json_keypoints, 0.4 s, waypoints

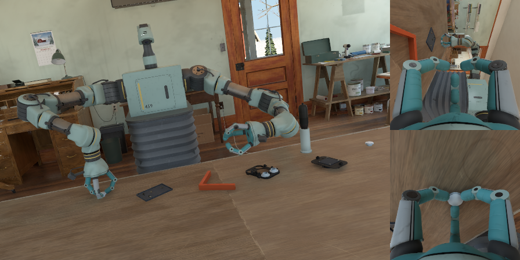R 418 -271 764, 0 0 -100, -100 1 0, 25, tips 0 -20 131, 18 10 131, -18 10 131. L 500 216 917, 0 -100 -6, 50 -5 86, 23, tips 0 19 133, 17 -10 132, -17 -10 132. Base. Camera 1582 12 1247, -97 9 -24, 13 98 -15
{"right": {"points": [418.0, -270.7, 884.3, 439.9, -270.8, 764.3, 395.2, -270.5, 764.4], "thumb": [0.0, -20.0, 131.1], "index": [18.2, 10.0, 131.0], "middle": [-17.6, 10.1, 130.7]}, "left": {"points": [500.7, 335.9, 923.4, 511.1, 215.0, 935.1, 489.7, 217.2, 898.2], "thumb": [0.0, 19.4, 132.6], "index": [16.8, -9.5, 132.4], "middle": [-16.7, -9.7, 132.3]}, "base": [0.0, 0.0, 0.000]}

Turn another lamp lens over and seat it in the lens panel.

{"right": {"points": [418.0, -270.9, 883.1, 437.9, -270.9, 763.1, 397.2, -270.7, 763.2], "thumb": [0.0, -19.4, 130.7], "index": [15.6, 9.3, 129.8], "middle": [-15.7, 9.1, 130.7]}, "left": {"points": [499.4, 336.1, 899.4, 510.3, 216.1, 918.0, 488.6, 216.1, 880.9], "thumb": [0.0, 19.3, 132.6], "index": [17.0, -9.6, 132.6], "middle": [-16.9, -9.8, 132.5]}}
